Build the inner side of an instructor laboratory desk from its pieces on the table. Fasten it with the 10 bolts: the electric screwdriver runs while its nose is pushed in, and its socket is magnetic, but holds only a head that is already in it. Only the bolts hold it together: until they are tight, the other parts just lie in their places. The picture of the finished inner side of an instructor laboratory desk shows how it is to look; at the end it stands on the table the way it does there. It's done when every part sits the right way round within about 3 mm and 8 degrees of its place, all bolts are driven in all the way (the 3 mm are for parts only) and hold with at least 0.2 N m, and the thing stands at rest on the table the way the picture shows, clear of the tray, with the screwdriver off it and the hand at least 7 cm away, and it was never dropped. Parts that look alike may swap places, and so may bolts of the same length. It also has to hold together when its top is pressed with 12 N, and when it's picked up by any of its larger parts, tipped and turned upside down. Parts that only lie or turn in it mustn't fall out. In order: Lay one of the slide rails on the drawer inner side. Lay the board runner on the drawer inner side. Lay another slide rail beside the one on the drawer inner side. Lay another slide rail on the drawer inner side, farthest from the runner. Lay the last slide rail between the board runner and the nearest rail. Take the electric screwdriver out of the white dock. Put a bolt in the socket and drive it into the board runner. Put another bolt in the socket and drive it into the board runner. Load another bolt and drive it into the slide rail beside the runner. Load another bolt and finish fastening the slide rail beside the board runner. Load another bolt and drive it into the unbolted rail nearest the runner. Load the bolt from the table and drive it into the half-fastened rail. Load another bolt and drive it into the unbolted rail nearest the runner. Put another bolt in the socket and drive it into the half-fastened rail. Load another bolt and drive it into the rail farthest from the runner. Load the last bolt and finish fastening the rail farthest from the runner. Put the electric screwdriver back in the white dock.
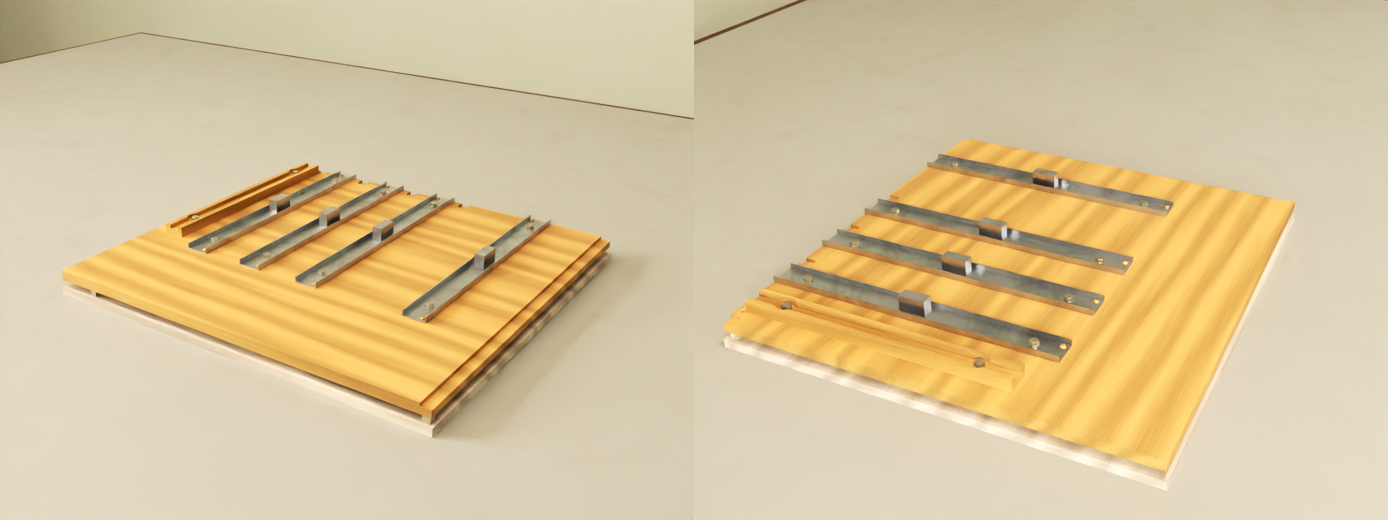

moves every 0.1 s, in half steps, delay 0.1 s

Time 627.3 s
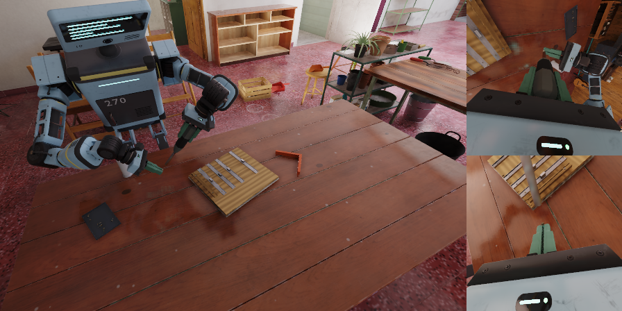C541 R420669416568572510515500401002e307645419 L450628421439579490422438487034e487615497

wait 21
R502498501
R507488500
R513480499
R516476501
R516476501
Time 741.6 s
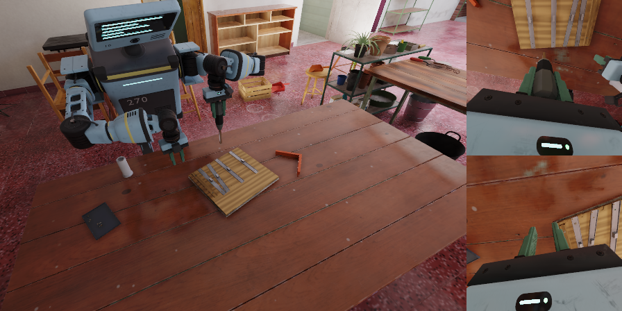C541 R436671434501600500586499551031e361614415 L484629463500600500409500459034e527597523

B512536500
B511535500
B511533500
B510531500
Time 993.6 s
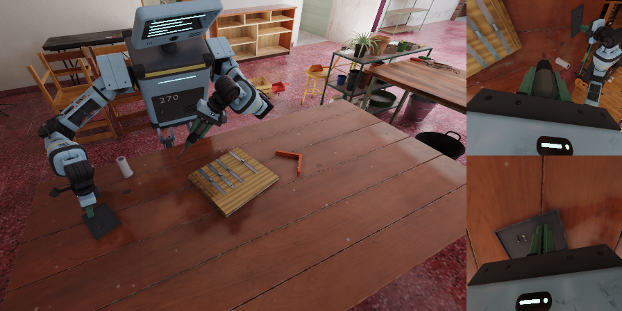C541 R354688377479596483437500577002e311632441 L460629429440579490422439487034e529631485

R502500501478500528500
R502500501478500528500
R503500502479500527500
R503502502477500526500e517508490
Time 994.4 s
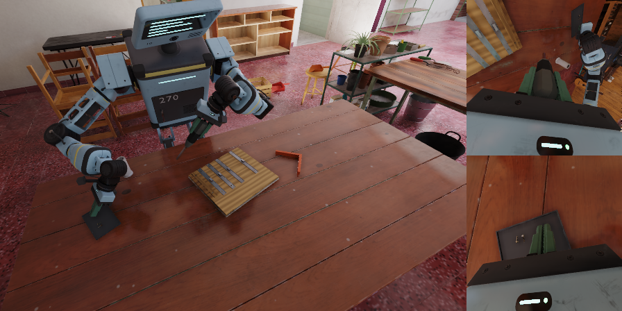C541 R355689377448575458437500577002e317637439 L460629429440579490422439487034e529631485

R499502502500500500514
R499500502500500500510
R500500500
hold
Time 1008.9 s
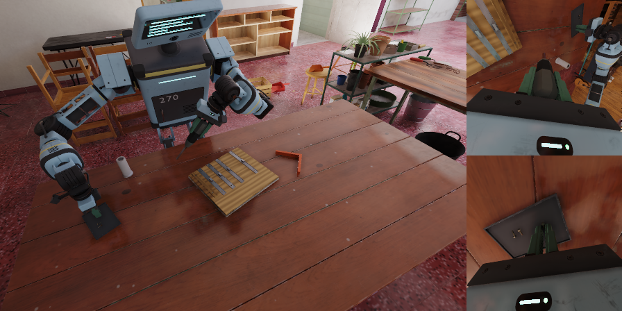C541 R358692379500600500442500582003e311629440 L460629429439579490422439487034e529631485

hold
hold
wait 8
Re504516505
hold
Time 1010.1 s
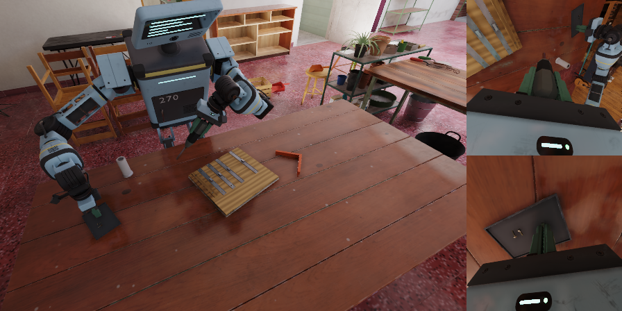C541 R358692379500600500442500582002e311629440 L460629429439579490422439487034e529631485

hold
R499502502500500500500
hold
R500500500
R500486500
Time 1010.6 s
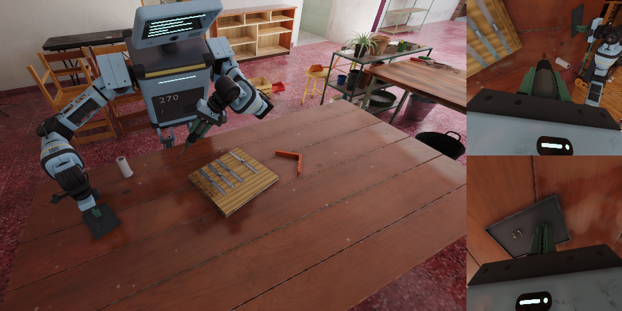C541 R358692380500600500442500582002e311631440 L460629429439579490422439487034e529631485

R503466500500498500500
R509446504500492497500
R516438511502482494500
R532452520501466491500
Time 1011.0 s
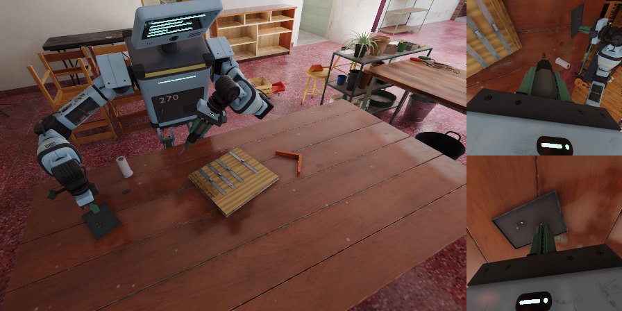C541 R360684380501600500439501579002e310628440 L460629429439579490422439487034e529631485

R544474528500452486500
R549488532499446484500
R550492533497444483500
R552494534495444482500
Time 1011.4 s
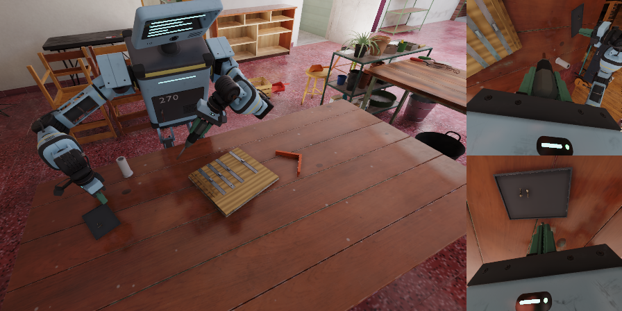C541 R369678386511599502415508552002e309626440 L460629429439579490422439487034e529631485

R550494533494446481500
R550494533493446483500
R550494533490446483500
R551492531488446482500
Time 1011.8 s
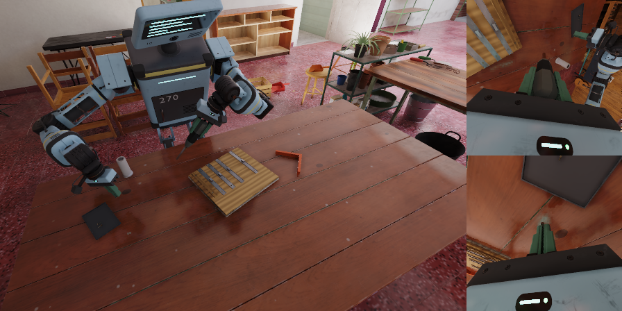C541 R381677394522597503403522512002e309627441 L460629429440579490422439487034e529631485

R551490531488448482500
R553492532487448481500
R552492534485448480500
R552490534482448480500
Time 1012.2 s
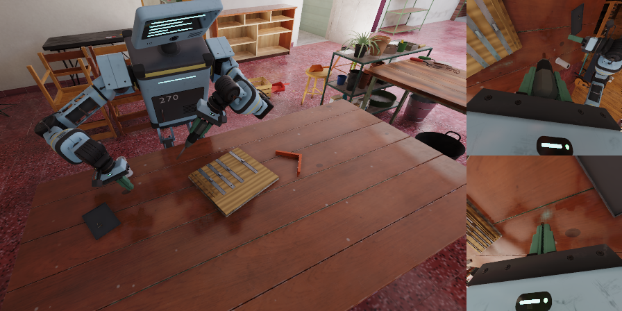C541 R392675401534594505411534470002e310629441 L460629429439579490422439487034e529631485

R552490534481450482500
R550494533479450481500
R549494534478450480500
R549492534478452480500
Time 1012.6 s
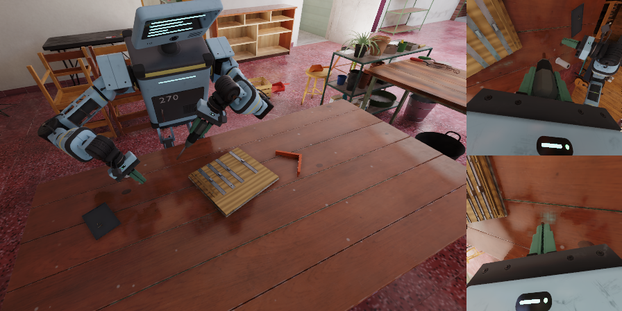C541 R404673408545589506435538434002e311632441 L460629429439579490422439487034e529631485

R549492534477454481500
R550492533475454480500
R550490533473454479500
R548490533471454479500
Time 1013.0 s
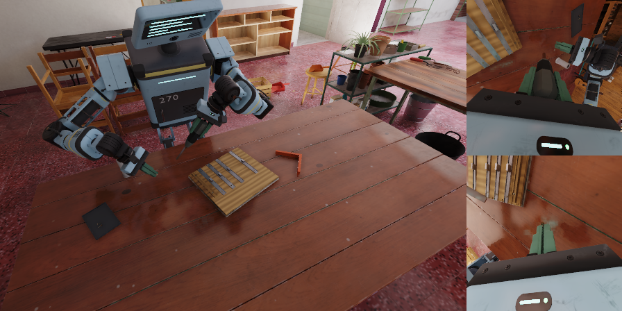C541 R415671416555583508469530410002e314636441 L460629429440579490422439487034e529631485

R548492533469456478500
R549492532471460479500
R545494529472464480500
R534494521479472485500
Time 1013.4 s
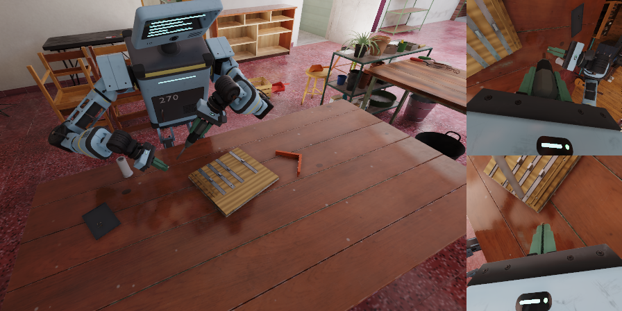C541 R425669423565575510504510401002e317641441 L460629429440579490422439487034e529631485

R521496515485482490500
R510498507
R502500504498498499500
hold
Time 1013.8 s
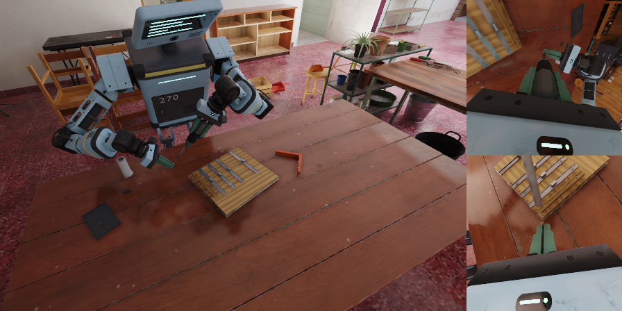C541 R430668425569572510515499401002e319643441 L460629429440579490422439487034e529631485

hold
R498500499
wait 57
R502498501
R510488500
R518478498
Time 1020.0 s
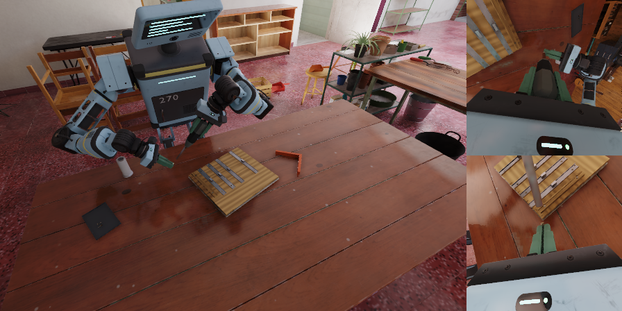C541 R430668425568572510515499401002e319643441 L460629429440579490422439487034e529631485

R520476499
R516480501
R513484502
R510484502
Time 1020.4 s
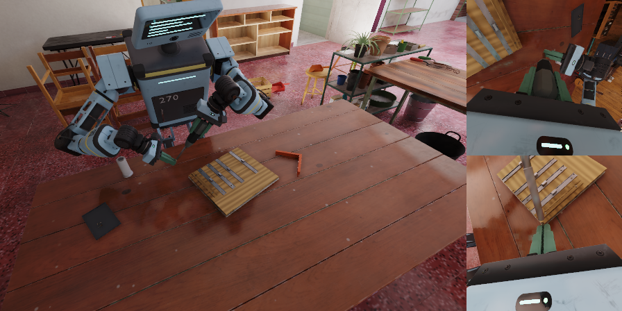C541 R434663425568572510515499401002e323644438 L460629429440579490422439487034e529631485

R509486501
R507488500
R509486501
R509488501500500497500
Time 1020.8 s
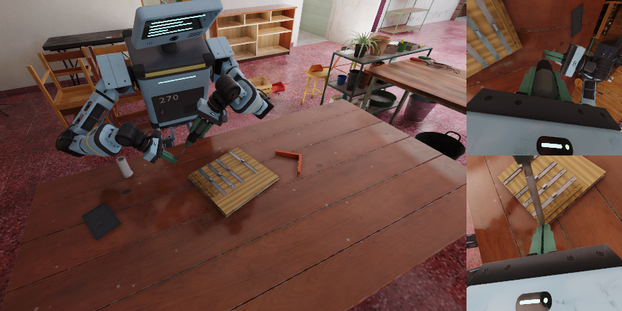C541 R435661425568573510515500401002e326644437 L460628429439579490422439487034e529630485

R508490503
hold
hold
hold
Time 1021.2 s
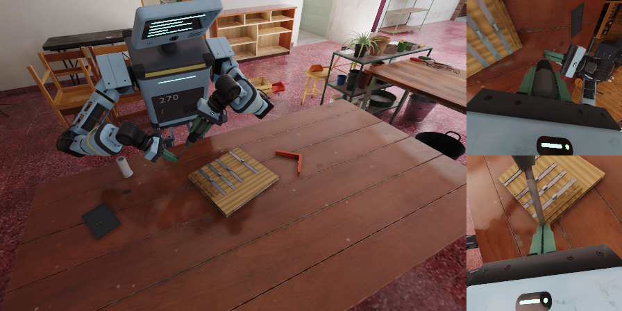C541 R436661426568573510515499401002e327644436 L460628429440579490422439487034e530630485

R500498500
R496502499
R497502500
hold
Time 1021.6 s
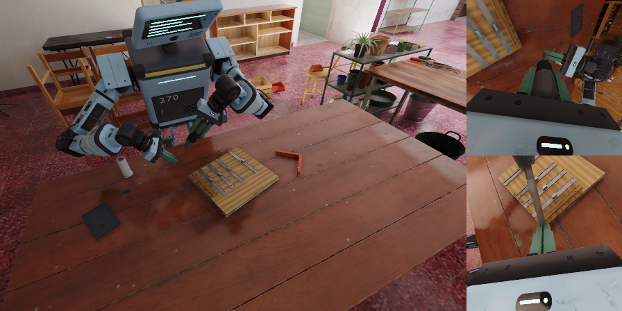C541 R435661426568573510515499401002e326644437 L460628429439579490422438487034e529630485

hold
hold
Re504510505
hold
hold
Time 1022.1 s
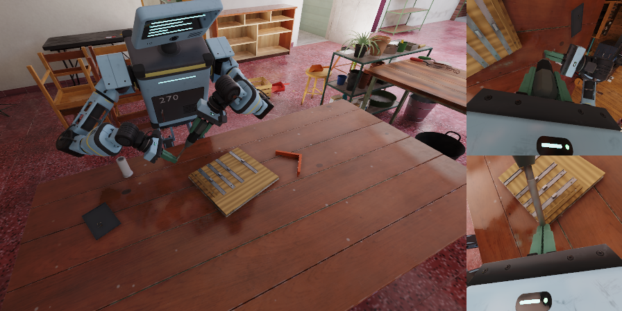C541 R435661426568572510515499401002e326645437 L460628429439579490422439487034e529631485

hold
hold
hold
hold
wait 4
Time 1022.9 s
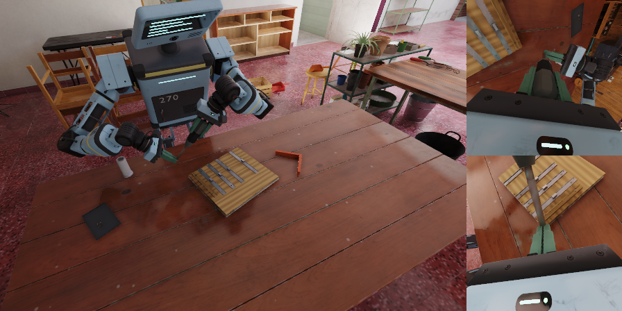C541 R435661426568572510515499401002e326645437 L460628429439579490422439487034e529631485

hold
hold
hold
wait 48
R500502500500500500514
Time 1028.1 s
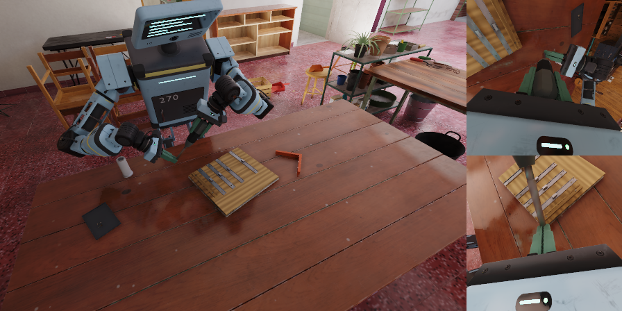C541 R435661426568572510515499401002e326645437 L460628429439579490422439487034e529631485

R500502500500500500508
R497502500
hold
R497504500
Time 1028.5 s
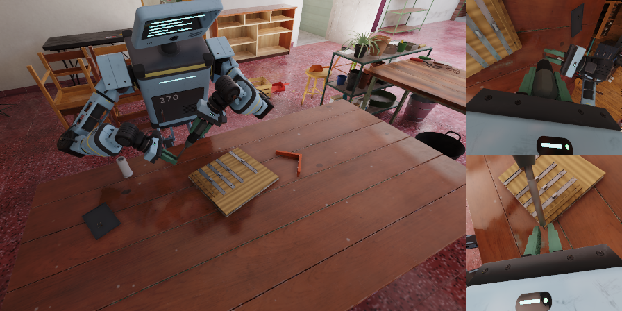C541 R435661426568572510515499401016e326645438 L460629429440579490422439487034e529631485

R490514498
R477524494503504502500 L499498502
R463528484513514506500
R452526474521524512500 L503498502
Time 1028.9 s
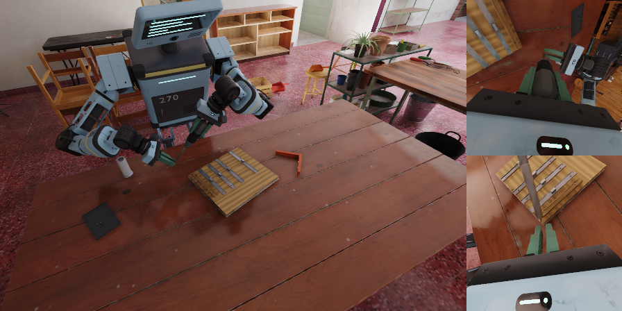C541 R432665425568573510513502401009e323645439 L460629429439579490422439487034e529631485

R452520467526534518500 L517500497503498495500
R455514463529540521500 L532502493506496487500
R454510461529544521503 L552506488508494479500e518464498
R454510461529544521503 L566512485510490472500e532444503
